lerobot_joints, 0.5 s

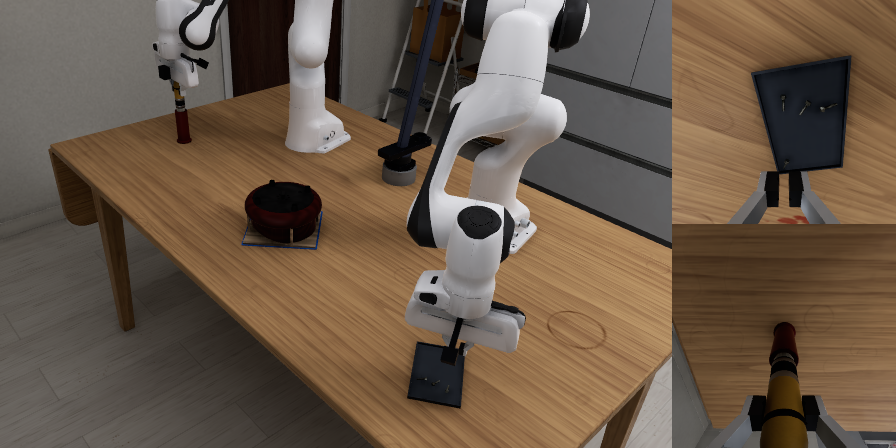R joints -34 -9 -7 156 -3 33 -39, 363 -621 175, 0 -1 -100, -1 100 -1, 30. L joints -31 22 1 134 -1 27 -183, 495 617 71, -4 -2 -100, 45 -89 0, 8. Camera 1236 1090 859, -57 -63 -53, -75 66 3
{"right_j1.pos": -33.6, "right_j2.pos": -8.8, "right_j3.pos": -7.1, "right_j4.pos": 155.7, "right_j5.pos": -2.6, "right_j6.pos": 32.9, "right_j7.pos": -38.5, "right_grip.pos": 37, "left_j1.pos": -31.2, "left_j2.pos": 21.7, "left_j3.pos": 0.7, "left_j4.pos": 133.9, "left_j5.pos": -0.6, "left_j6.pos": 27.3, "left_j7.pos": -183.4, "left_grip.pos": 10}

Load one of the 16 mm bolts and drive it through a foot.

{"right_j1.pos": -33.4, "right_j2.pos": -8.8, "right_j3.pos": -7.3, "right_j4.pos": 155.6, "right_j5.pos": -2.1, "right_j6.pos": 33.1, "right_j7.pos": -39.0, "right_grip.pos": 0, "left_j1.pos": -31.0, "left_j2.pos": 24.9, "left_j3.pos": 0.6, "left_j4.pos": 131.1, "left_j5.pos": -0.6, "left_j6.pos": 26.8, "left_j7.pos": -182.2, "left_grip.pos": 11}
